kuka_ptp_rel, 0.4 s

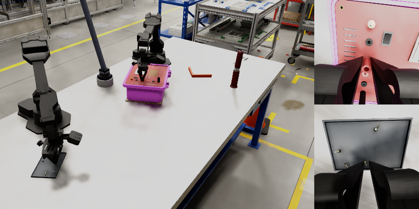R joints -34 8 120 0 52 -68, 339 -656 26, 0 0 -100, -56 83 1, 9. L joints 64 34 59 0 85 94, 289 -3 123, 2 -3 -100, -49 87 -4, 14. Camera 1162 -1195 852, -47 72 -52, 83 56 3

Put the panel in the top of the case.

R: GRIP(9.7)
L: PTP_REL {A1 -0.01, A2 1.23, A3 -1.31, A4 0.02, A5 1.29, A6 -0.04}
L: GRIP(3.5)
